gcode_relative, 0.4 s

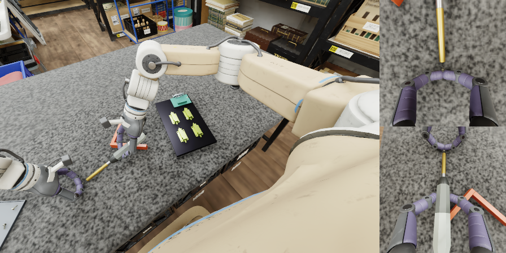R 425 -27 53, -1 53 -85, 100 0 -1, 20, tips 0 -18 146, 0 18 146. L 425 128 -1, 0 -30 -95, -100 0 0, 0, tips 0 7 130, 0 -6 131. Base. Head -37 52. Camera 92 -45 511, 49 -37 -79, -60 -80 0

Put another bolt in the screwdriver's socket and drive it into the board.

T1 G91 G1 X-2.2 Y7.5 Z-5.2 A0.0 B0.0 C0.0 S5.1
T2 G91 G1 X0.0 Y0.0 Z0.5
T2 M100 (index) 0.0 0.7 -1.3
